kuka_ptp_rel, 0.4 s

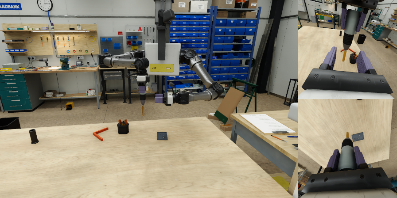R joints 90 26 -90 98 90 -90 -23, 520 -73 385, 0 0 -100, -100 -9 0, 37. L joints 42 35 -58 97 -46 36 -80, 513 22 332, 9 -100 -3, -100 -9 0, 56. Torso joints 463. Base. Camera 1589 181 689, -93 -18 -32, -19 98 -1

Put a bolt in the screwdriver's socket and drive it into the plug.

R: PTP_REL {A1 -0.06, A2 0.33, A3 -0.07, A4 0.52, A5 0.01, A6 -0.04, A7 0.19}
R: GRIP(0.2)
L: PTP_REL {A1 -0.17, A2 -0.01, A3 -0.16, A4 0.40, A5 -0.12, A6 -0.42, A7 0.13}
SET_base({forward -4.6, left -1.3, turn_left -0.75})
